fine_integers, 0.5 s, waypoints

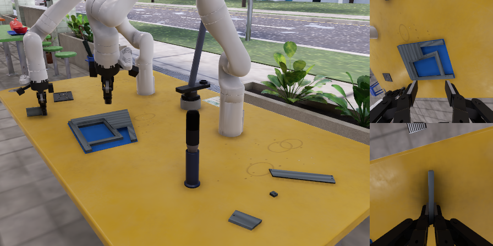R 599 -324 25, 1 0 -100, -25 -97 0, 5. L 498 181 216, -15 -45 -88, 43 77 -47, 54. Camera 914 1144 536, -56 -73 -39, -79 61 0
59880,-32421,2533,31154,-3884,223,531,49814,18082,21583,-7242,-29219,7588,5435

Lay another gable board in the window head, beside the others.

59662,-31477,5415,31160,-3882,167,0,49719,18119,21637,-7145,-29250,7646,5436
